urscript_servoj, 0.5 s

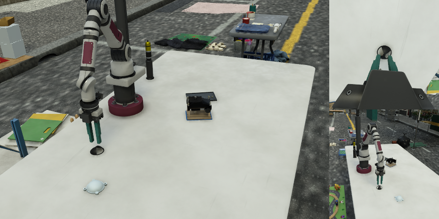R joints 78 35 113 -9 37 -1, 79 -362 816, 0 0 -100, -100 -7 0, 22. Camera 815 -1242 1535, -39 79 -47, 91 42 -4
servoj([1.3580, 0.6025, 1.9765, -0.1639, 0.6440, -0.0223])
rq_move(184)

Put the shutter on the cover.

servoj([1.3577, 0.6406, 1.9809, -0.1527, 0.5945, 0.1839])
